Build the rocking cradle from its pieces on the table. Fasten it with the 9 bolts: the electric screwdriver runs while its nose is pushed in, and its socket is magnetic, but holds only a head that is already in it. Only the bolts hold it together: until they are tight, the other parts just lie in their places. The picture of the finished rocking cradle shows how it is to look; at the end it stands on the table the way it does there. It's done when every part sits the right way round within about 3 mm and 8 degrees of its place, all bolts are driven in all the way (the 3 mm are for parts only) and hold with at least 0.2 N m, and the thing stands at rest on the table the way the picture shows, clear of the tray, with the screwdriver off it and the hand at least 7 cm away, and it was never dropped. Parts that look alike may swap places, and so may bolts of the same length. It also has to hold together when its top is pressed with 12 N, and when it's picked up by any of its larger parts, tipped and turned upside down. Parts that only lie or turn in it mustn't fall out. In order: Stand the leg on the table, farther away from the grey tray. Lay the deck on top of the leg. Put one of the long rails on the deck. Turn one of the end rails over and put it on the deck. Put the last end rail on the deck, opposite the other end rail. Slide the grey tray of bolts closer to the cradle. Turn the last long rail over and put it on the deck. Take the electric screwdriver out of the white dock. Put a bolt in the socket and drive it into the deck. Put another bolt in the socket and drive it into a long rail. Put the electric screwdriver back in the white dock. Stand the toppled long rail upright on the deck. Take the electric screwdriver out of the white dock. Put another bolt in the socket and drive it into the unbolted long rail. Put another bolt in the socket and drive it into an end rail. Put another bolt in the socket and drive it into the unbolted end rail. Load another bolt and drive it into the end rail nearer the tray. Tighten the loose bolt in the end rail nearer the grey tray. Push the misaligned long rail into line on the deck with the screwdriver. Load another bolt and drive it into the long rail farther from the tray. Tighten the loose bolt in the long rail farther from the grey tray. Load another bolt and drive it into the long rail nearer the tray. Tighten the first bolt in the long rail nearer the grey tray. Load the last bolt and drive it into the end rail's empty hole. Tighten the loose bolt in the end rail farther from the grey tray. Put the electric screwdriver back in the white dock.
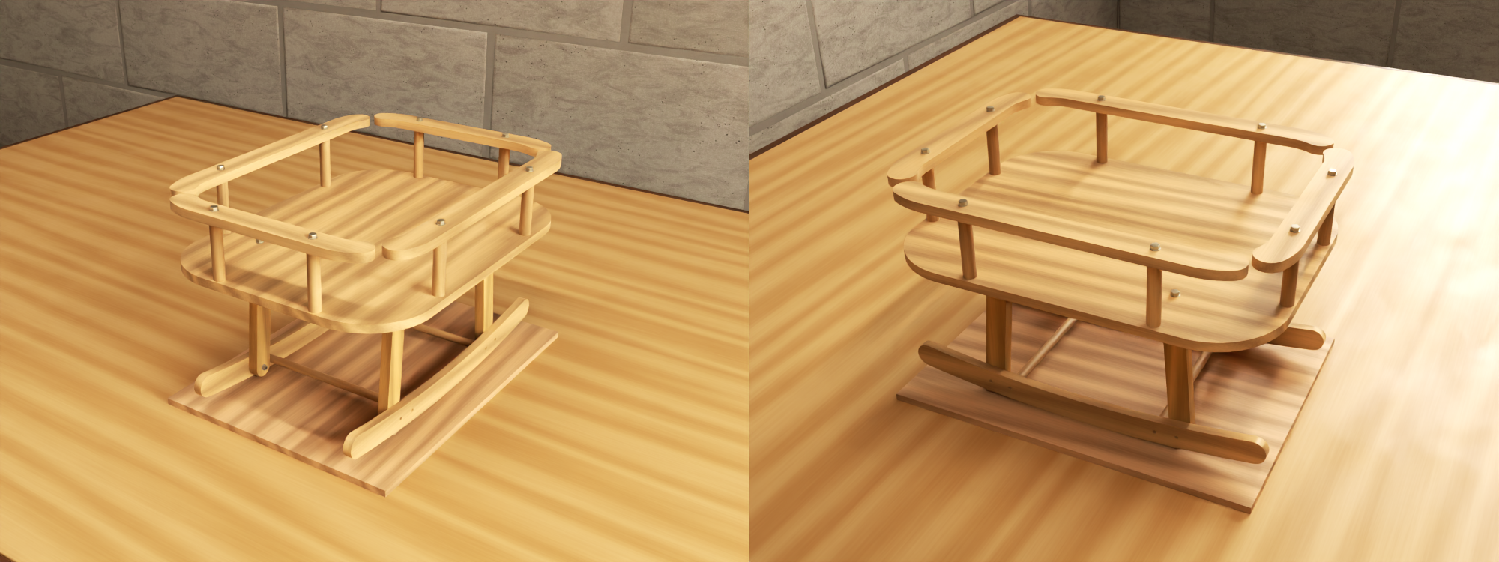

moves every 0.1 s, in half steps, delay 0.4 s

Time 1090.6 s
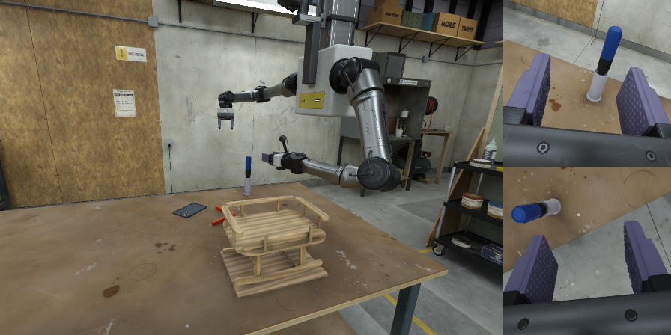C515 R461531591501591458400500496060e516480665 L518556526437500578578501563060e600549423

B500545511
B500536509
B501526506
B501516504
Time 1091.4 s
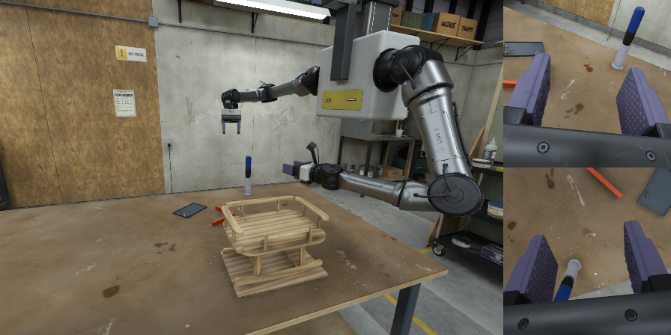C515 R473531535505591458401500488060e521480619 L536556476431501572572501569060e623549383

hold
hold
hold
hold
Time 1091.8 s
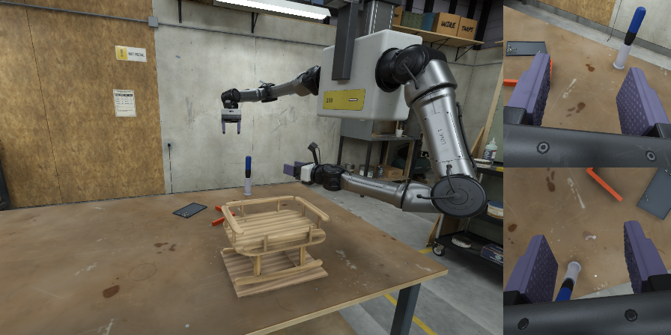C515 R473531534505591459401499488060e522480617 L536556475431500572572500569060e624549382

hold
hold
hold
hold
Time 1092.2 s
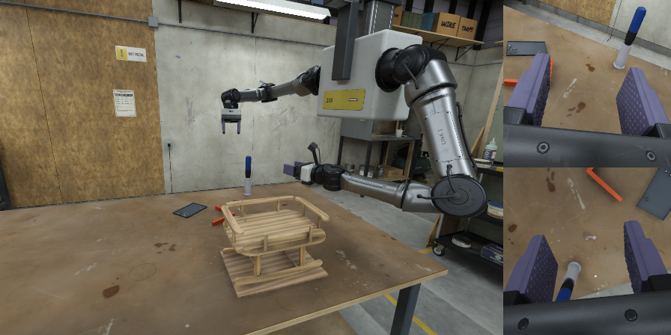C515 R473531534505591459401499488060e522480617 L536556475431500572572501569060e624549382

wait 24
L497496503502500496470
L491488508508500485500
L484482512514498471500
L478480509519498455500
L479482503524496443500
L479486495525492439500
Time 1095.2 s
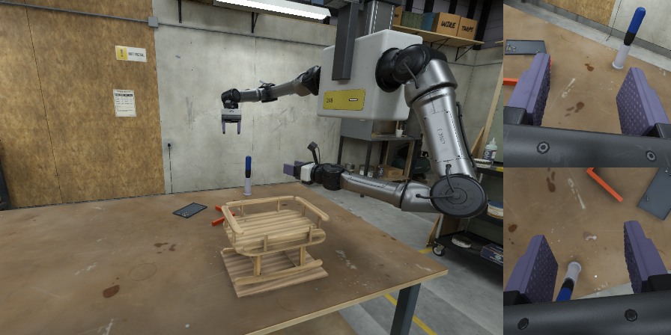C515 R473531534505591459401500488060e522480617 L536556475431501572572499569060e622549381

L481490491525490439500
L482492487527488440500
L483492478528484439500
L484496474525482439500
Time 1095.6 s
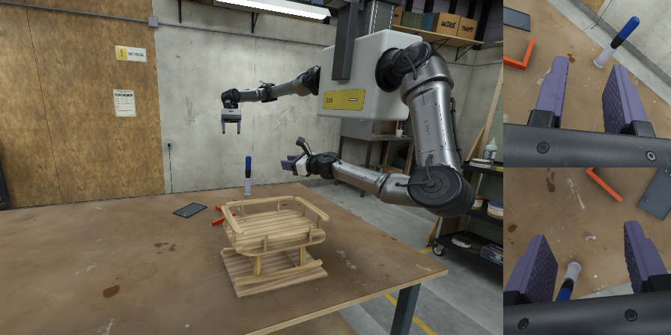C515 R473531534505591459401499488060e522480617 L531551476431515571563463569030e602542372

L484498471524478440500
L486500470525476442500
L491504467524474443500
L492506464522470444500
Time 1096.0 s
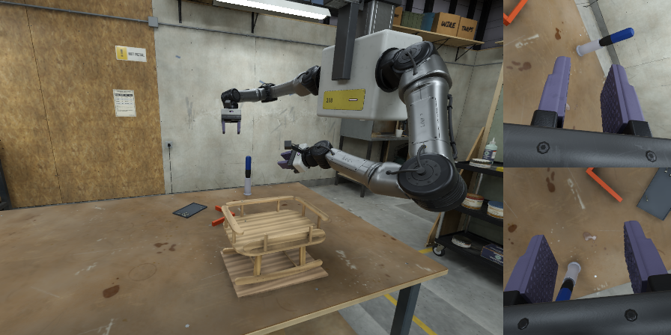C515 R473531534505591459401499488060e522480617 L527550472434532568530428562030e592536367

L489506461522468444500
L487504463521466446500
L488504460519464447500
L489508458518462448500
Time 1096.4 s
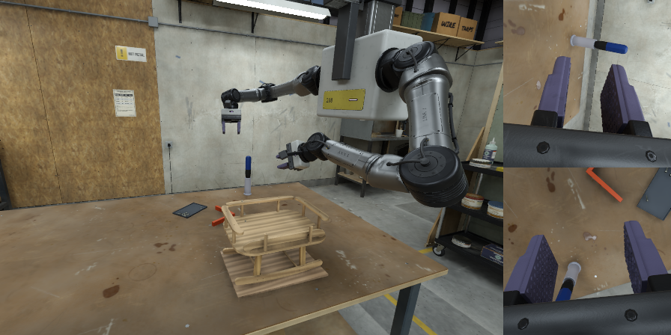C515 R473531534505591459401499488060e522480617 L525550466439548563484414549030e589531364

L489512456518460448500
L492510456516456450500
L493510454515454451500
L496512452512454454500
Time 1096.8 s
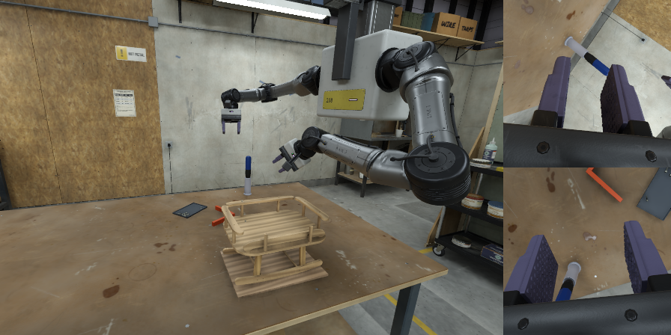C515 R473531534505591459401499488060e522480617 L522551457446562557440424525030e590529362

L496514452510452455500
L496514452510450455500
L496514452509448456500
L498516450506446459500
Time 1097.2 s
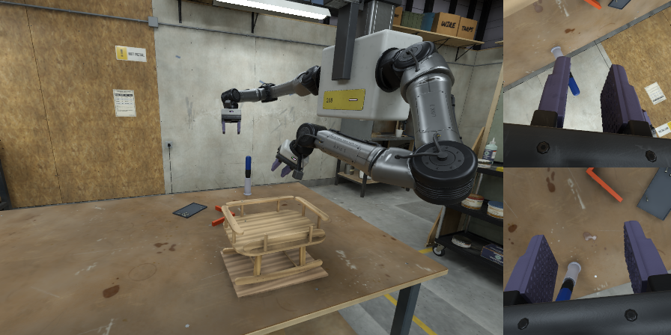C515 R473531534505591459401500488060e522480617 L520553447454575548413451493030e591529361

L499518452504444461500
L499518452503444462500
L499518452501442466500
L501518450500440467500
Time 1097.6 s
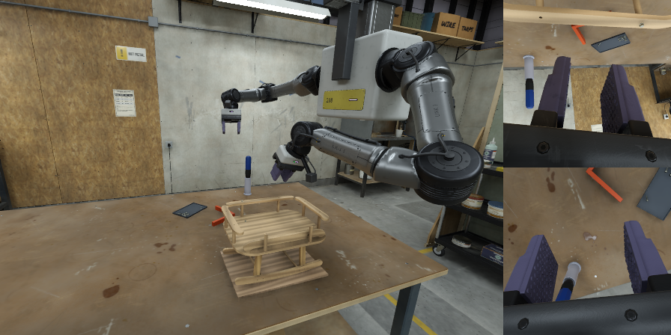C515 R473531534505591459401499488060e522480617 L520556437464585538412482456030e592528360

L503520451498440469500
L504520448496440472500
L505522446493440471500
L508526447493438474500
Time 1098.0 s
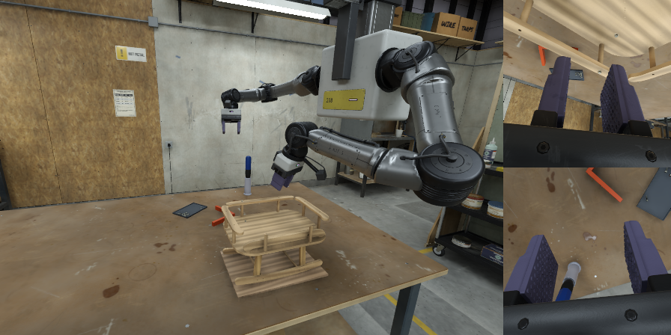C515 R473531534505591459401499488060e522480617 L520560426474593526437504422030e592529361

L512528448491438476500
L515530448488438478500
L515528454488442481500
L514526462491454487500
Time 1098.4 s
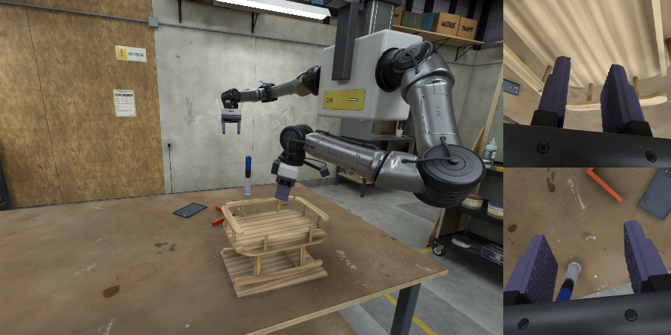C515 R473531534505591459401499488060e522480617 L521565415486598514480511403030e593530362

L514520474492470491500
L509510486
hold
L500500500500500500500
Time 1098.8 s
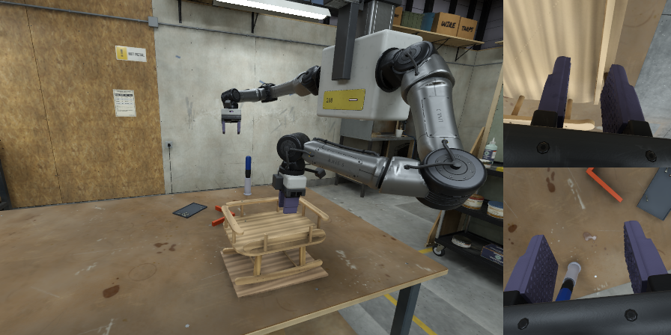C515 R473531534505591459401499488060e522480617 L523570405497600504520504402030e595533363

hold
hold
hold
hold
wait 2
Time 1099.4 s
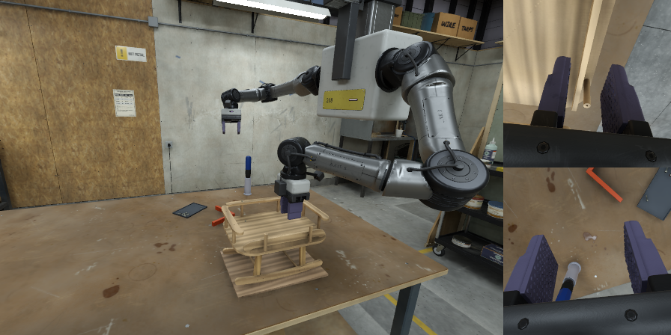C515 R473531534505591459401500488060e522480617 L525573402500600500534500406030e597533363

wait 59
L499504499
L497518497
L494534497
L493546498
L493548498
L496542498
L497534497
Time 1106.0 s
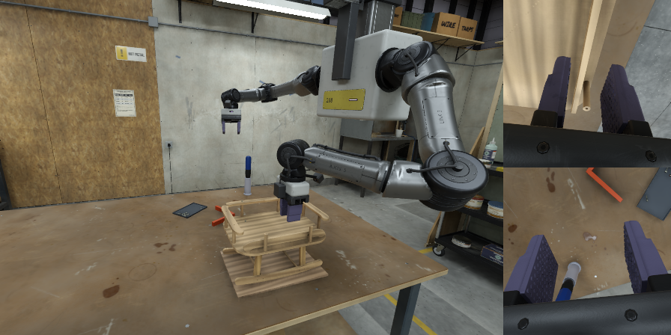C515 R473531534505591459401499488060e522480617 L525575401501600500534500406030e597534363

L499532499
L499532499
L500530500
L500526500
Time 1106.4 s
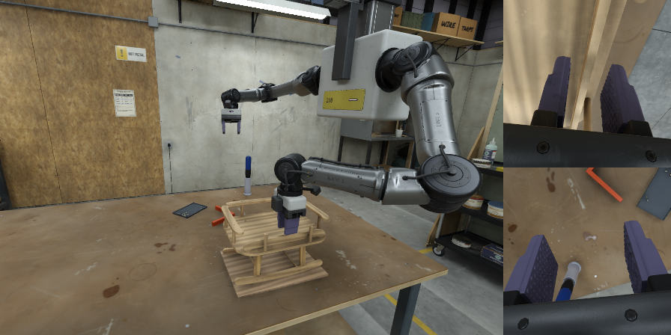C515 R473531534505591459401500488060e522480617 L524585401501600500534500406030e597536366

L500514500
L500504500
hold
L500500500500500500470
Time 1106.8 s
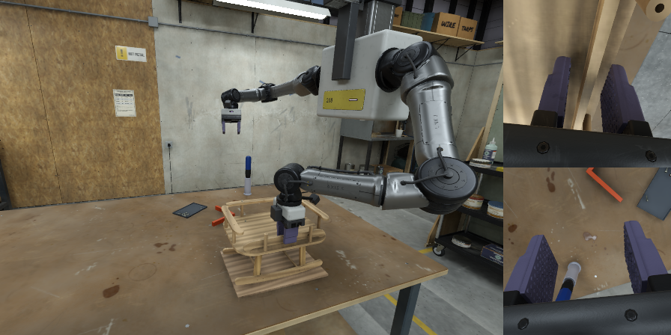C515 R473531534505591459401500488060e522480617 L524592401501600500534500406030e598538368

hold
hold
hold
hold
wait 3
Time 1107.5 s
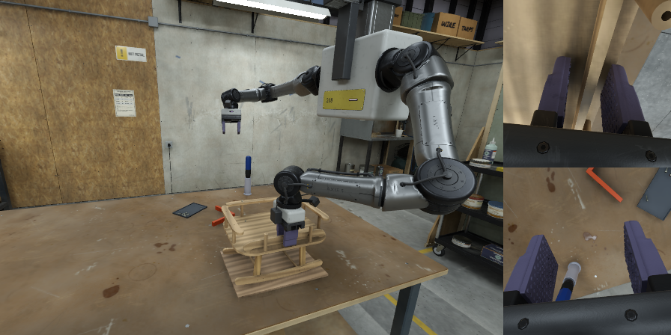C515 R473531534505591459401500488060e522480617 L524593400501600500534500406030e598538368

hold
hold
hold
hold
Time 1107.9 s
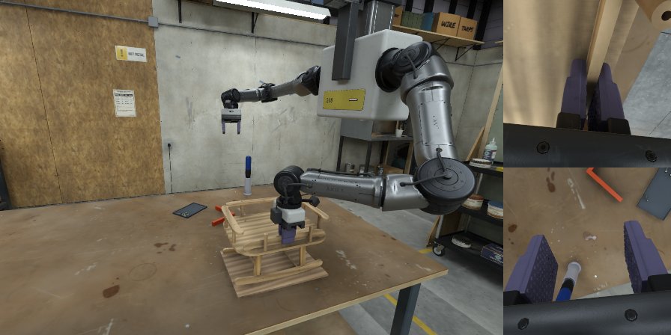C515 R473531534505591459401500488060e522480617 L524593400501600500534500406006e598538368

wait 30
L500498500
L500490503500498500500
L498482507500494500500
L493484522500484500500
L487494539500474500500
L484500550500468500500
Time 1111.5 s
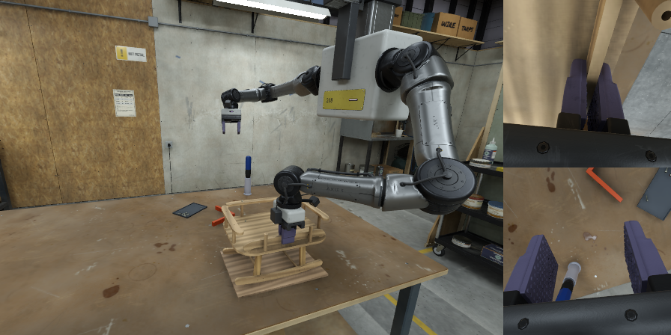C515 R473531534505591459401500488060e522480617 L524593401501600500534500406006e598538368

L482500552500468500500
L481500550499468501500
L482498549500468500500
L486482540500474500500
